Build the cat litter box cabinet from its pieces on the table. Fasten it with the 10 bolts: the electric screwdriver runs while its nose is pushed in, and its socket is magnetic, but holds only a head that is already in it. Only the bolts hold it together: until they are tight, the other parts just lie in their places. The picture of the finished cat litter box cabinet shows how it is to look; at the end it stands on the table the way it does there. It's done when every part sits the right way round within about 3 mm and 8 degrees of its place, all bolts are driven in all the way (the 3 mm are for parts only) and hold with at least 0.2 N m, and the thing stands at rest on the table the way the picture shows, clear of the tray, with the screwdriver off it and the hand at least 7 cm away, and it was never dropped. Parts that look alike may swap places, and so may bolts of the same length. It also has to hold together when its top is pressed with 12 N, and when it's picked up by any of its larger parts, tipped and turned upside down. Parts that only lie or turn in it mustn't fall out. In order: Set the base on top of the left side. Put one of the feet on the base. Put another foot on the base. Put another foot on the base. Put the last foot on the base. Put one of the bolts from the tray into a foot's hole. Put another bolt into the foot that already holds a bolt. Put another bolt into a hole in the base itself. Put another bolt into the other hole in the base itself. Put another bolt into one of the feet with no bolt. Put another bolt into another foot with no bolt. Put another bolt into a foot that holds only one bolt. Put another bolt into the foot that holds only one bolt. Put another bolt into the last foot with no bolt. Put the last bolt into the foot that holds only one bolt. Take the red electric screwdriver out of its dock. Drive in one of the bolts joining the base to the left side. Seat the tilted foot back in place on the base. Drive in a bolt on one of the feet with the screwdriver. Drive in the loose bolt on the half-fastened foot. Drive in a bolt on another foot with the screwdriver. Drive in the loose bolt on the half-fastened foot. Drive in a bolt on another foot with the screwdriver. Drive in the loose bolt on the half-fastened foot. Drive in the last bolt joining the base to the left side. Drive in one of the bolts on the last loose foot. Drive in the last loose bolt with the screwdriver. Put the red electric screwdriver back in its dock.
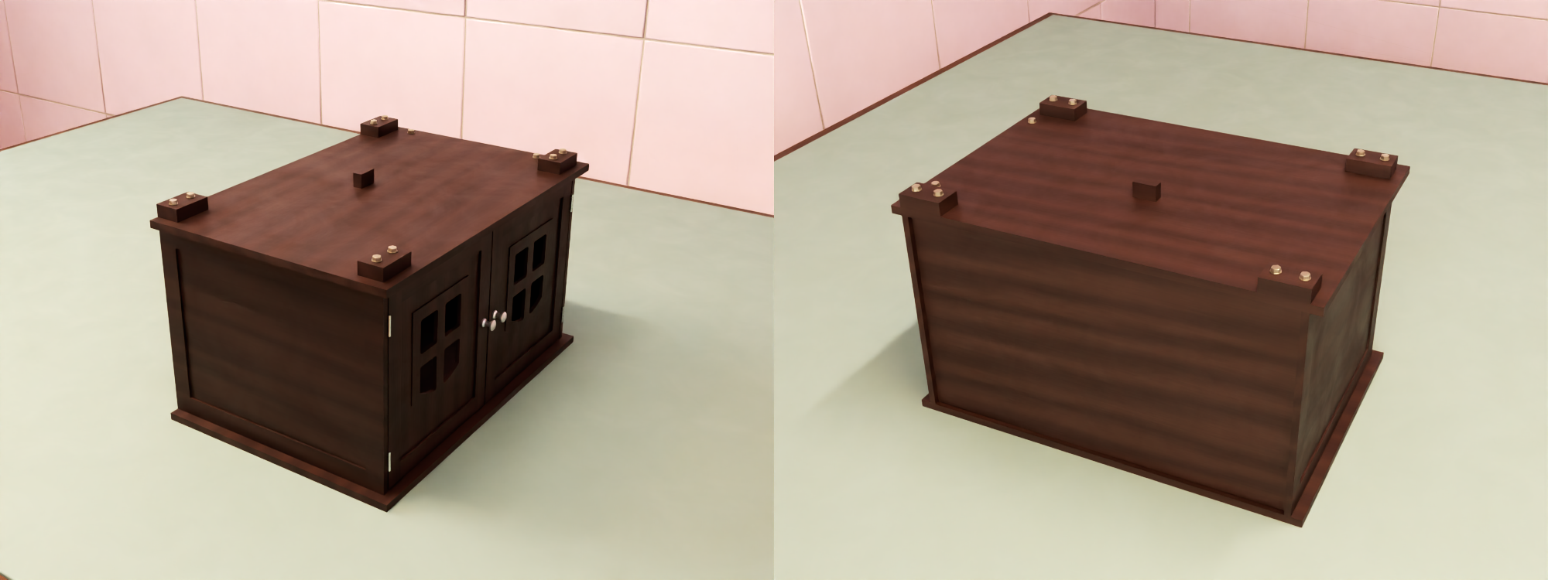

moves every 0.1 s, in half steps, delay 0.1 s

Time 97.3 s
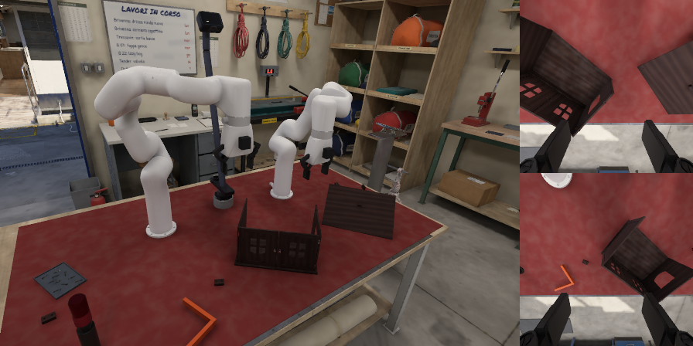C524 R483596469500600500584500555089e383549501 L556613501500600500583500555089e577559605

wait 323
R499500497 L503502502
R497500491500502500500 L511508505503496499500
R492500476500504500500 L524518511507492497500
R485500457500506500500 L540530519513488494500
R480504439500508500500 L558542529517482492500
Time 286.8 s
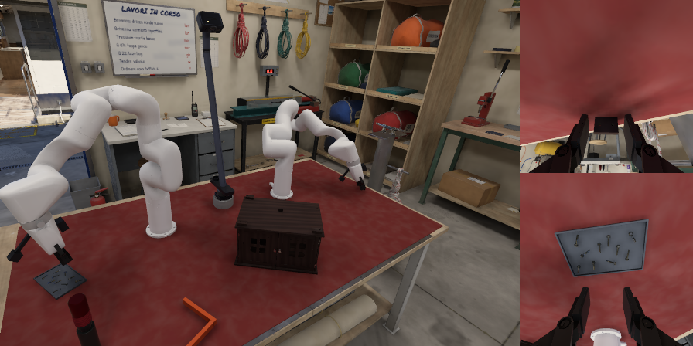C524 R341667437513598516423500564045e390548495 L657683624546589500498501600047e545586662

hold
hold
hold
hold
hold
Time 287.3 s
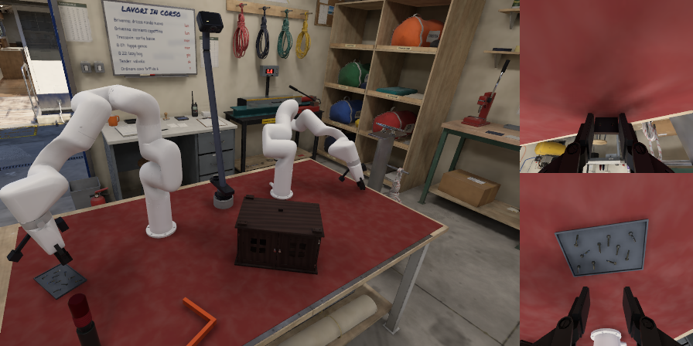C524 R341667437513598516423500564045e390548495 L657683624546589500498501600032e545586662

hold
hold
hold
hold
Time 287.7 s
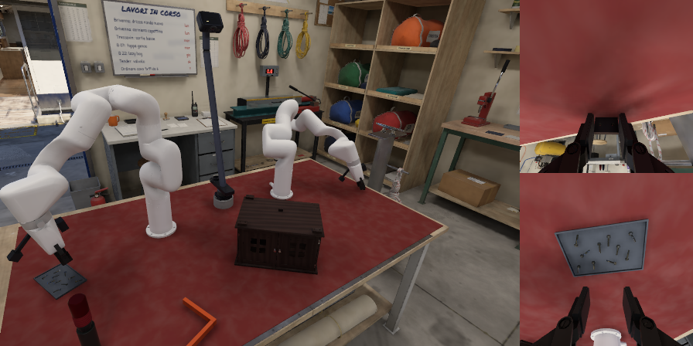C524 R341667437513598516423500564045e390548495 L657683624546589500498501600032e545586662

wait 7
L500496500
L500488500500498500500
L494476494500492500500
L488464485497484501500
L481454475493470500500
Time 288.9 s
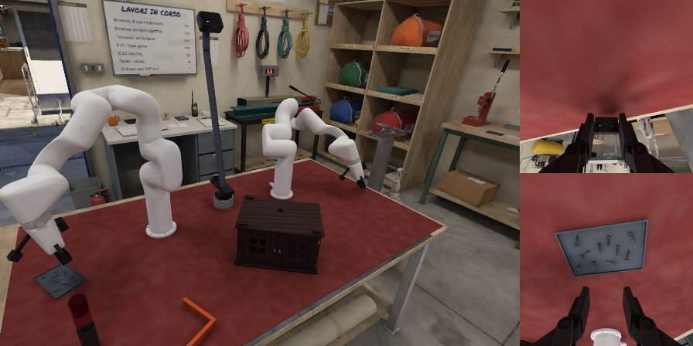C524 R341667437513598516423500564045e390548495 L656679622546589502492502600032e543583660

L474446466491458499500
L466440454489446498500e477454470
L462436446486436496500
L455436444484430495500
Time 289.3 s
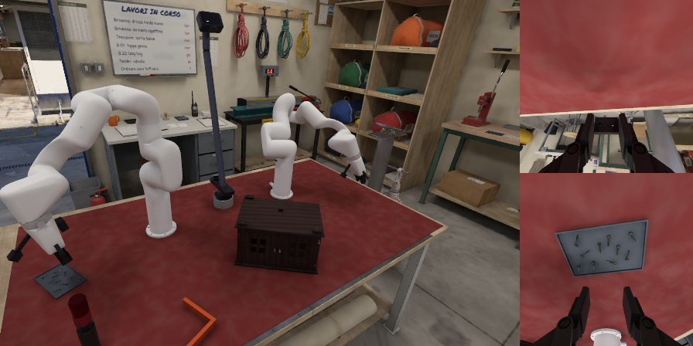C524 R341667437513598516423500564045e390548495 L649667614545589511456511589032e538574654

L452438442486430493500
L450436438485428490500e478464464
L448438437486428488500
L452444439487432487500
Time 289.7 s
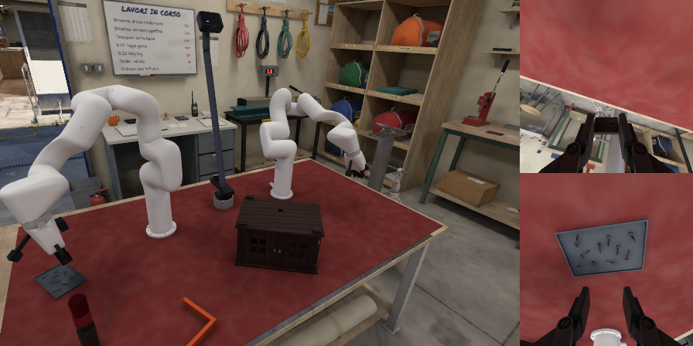C524 R341667437513598516423500564045e390548495 L639654602543587524420524555032e533566647

L453448437488436485500e503476471
L451450436489436483500
L447452431489434481500
L447454424490432479500
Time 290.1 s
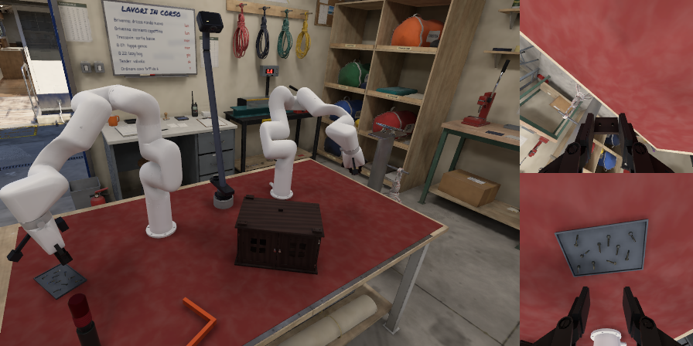C524 R341667437513598516423500564045e390548495 L628644589540585536408538512032e533561640

L445456423489430476500
L444466425490432475500e523462433
L443474426491434470500
L444482425491436470500
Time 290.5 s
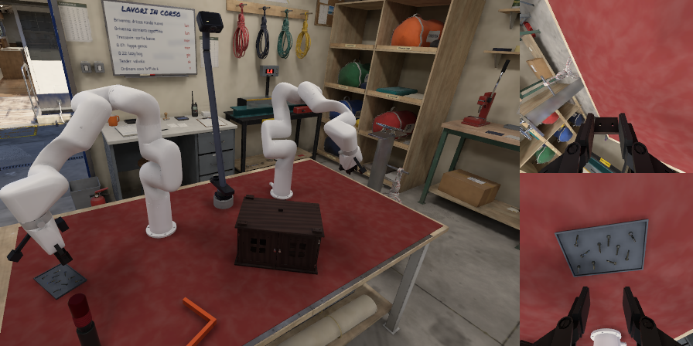C524 R341667437513598516423500564045e390548495 L617637574535580548423554466032e537553627

L445486423491440470500
L444494422494440470500
L439498414494438465500
L438500416495438461500
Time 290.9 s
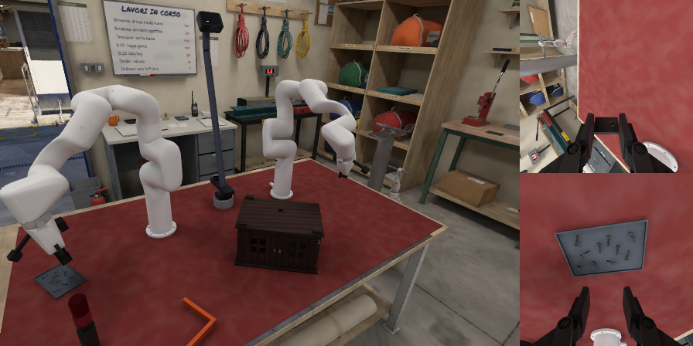C524 R341667437513598516423500564045e390548495 L605635558530575559459566437032e539548608

L440496417496440459500
L439496419496442459500
L439494419497442457500
L439496421498444456500
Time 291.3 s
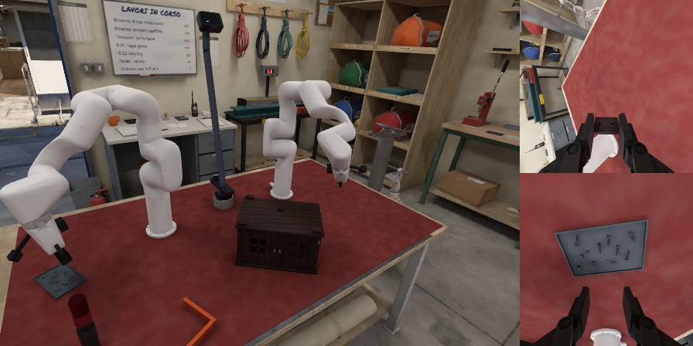C524 R341667437513598516423500564045e390548495 L592634541525569568510568428032e541548588

L443498426500448457500
L443500424501450455500
L441502423502448451500
L439502421503448449500
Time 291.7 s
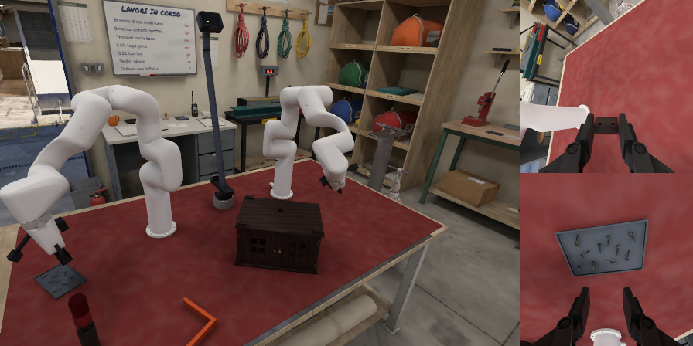C524 R341667437513598516423500564045e390548495 L580634526520561576556557440032e541553569

L439498419503450445500e480552400
L439498419505452446500
L440502420505454446500
L446504426506456447500
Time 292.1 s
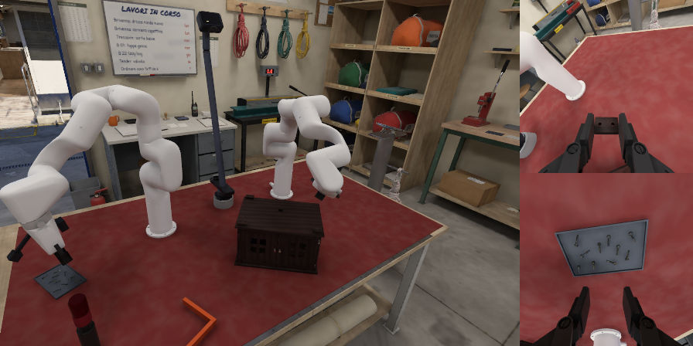C524 R341667437513598516423500564045e390548495 L567634509514553584590529467032e536564549

L453504437507464454500
L465506451506472466500
L472510462505480474500
L486512478504488483500
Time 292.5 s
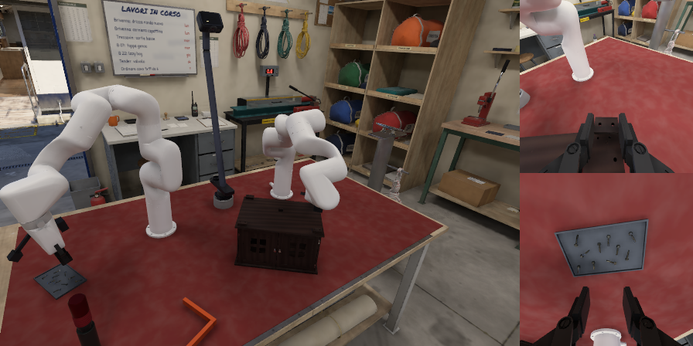C524 R341667437513598516423500564045e390548495 L558636498509546588599504487032e534579536

L496508492
L503504499499498497500
hold
hold
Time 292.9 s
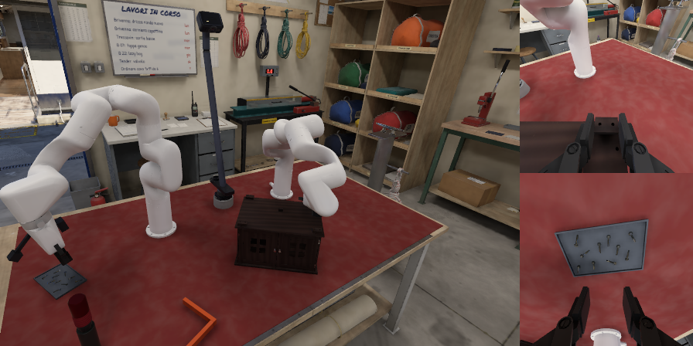C524 R341667437513598516423500564045e390548495 L558637497509545589599500490032e533581535

hold
L500500500
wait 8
L500502500
L500504500
L499506502
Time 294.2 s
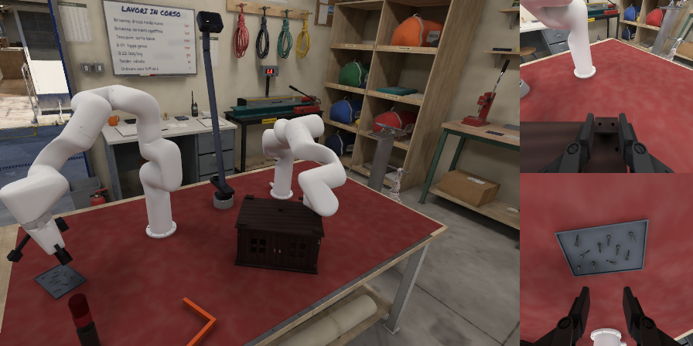C524 R341667437513598516423500564045e390548495 L558637497509546588599500490032e533581535

hold
L500502500
hold
hold
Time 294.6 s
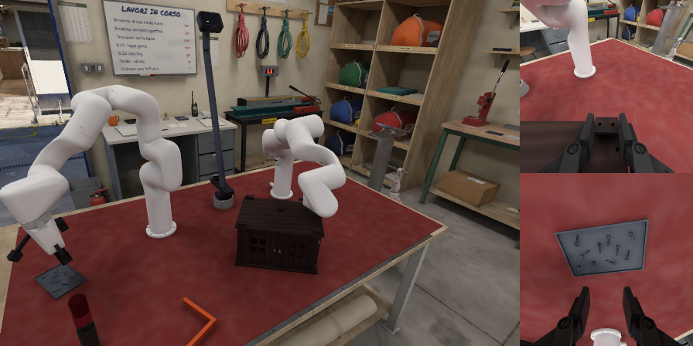C524 R341667437513598516423500564045e390548495 L558638497509546588599500490032e533581535

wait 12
L499502502
L499504502
L500506500
L500504500
